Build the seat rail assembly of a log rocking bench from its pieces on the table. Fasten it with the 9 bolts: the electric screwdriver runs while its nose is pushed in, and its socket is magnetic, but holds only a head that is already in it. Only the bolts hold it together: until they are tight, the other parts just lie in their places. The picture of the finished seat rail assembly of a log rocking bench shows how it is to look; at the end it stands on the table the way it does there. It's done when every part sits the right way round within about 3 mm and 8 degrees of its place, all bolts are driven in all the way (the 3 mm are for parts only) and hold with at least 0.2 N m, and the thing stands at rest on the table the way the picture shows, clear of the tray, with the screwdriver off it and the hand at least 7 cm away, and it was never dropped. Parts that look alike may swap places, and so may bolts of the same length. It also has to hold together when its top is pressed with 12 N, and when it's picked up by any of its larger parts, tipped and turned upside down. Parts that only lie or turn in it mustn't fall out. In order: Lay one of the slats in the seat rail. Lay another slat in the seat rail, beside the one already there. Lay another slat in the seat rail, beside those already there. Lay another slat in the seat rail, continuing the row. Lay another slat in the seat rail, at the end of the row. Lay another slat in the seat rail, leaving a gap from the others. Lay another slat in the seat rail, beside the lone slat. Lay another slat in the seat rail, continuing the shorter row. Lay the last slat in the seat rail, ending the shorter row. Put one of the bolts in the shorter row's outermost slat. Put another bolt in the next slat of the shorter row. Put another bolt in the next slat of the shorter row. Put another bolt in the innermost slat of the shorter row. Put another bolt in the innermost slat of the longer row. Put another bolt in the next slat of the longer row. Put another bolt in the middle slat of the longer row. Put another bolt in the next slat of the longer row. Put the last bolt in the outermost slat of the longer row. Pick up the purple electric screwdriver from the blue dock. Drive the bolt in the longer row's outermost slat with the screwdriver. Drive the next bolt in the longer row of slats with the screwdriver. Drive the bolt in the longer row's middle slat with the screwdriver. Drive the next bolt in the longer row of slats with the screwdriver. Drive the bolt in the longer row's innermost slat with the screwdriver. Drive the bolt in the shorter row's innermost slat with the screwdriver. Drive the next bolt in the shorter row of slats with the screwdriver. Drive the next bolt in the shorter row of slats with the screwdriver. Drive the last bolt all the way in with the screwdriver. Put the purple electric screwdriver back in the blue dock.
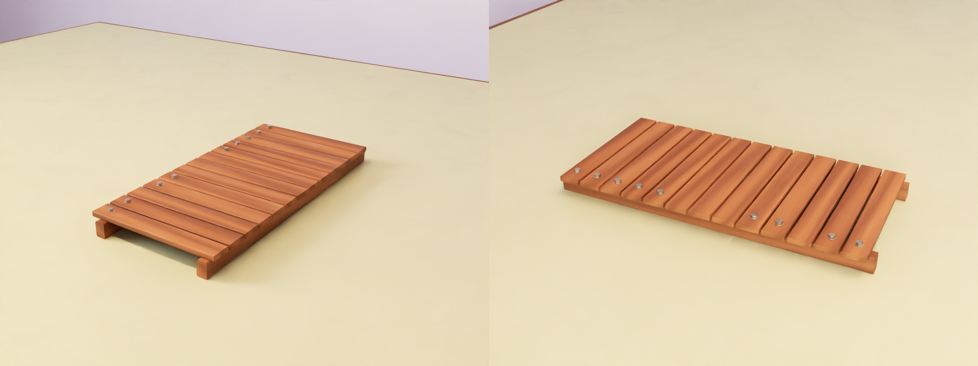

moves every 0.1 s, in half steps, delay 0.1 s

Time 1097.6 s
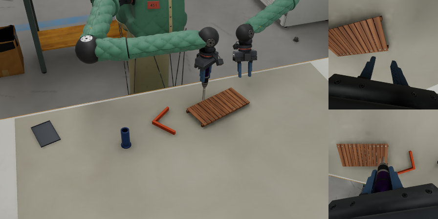C542 R545771603501600500431500428029e421726601 L605799647506591458599500514040e685730760

R395492454 L529486513
R392494454 L510494507
R394492455
R398494460
R400494458
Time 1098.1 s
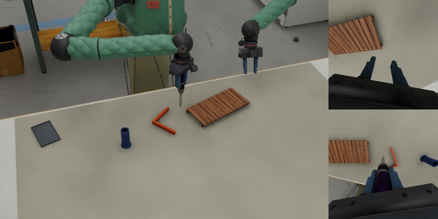C542 R517770590501600500431500428029e394727606 L611797649506591459599500514040e685729769

R401494457
R402492455e432500529
R399492455
R399490455
R399494452
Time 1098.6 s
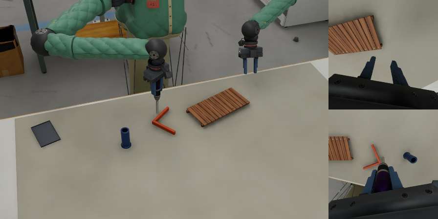C542 R490769578500600500431500428029e372727616 L611797649506591459599500514040e685729770

R401492454
R401490457e449498531
R404490459
R414494463
R431504471
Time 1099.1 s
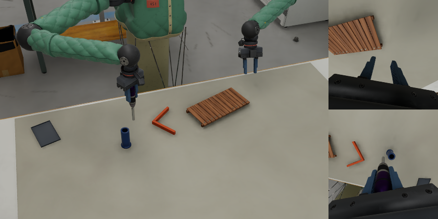C542 R464768566500600500431500428029e355727626 L611797649506591459599500514040e685728769

R460516484
R480518492
hold
hold
hold
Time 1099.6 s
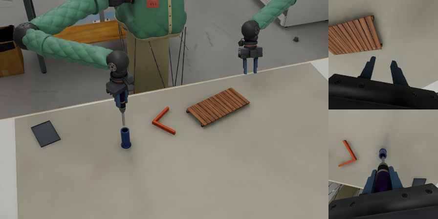C542 R456771562500600500431500428029e349729630 L611797649506591459599500514040e685728769

hold
hold
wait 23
R499500501
R500518503
R502536504
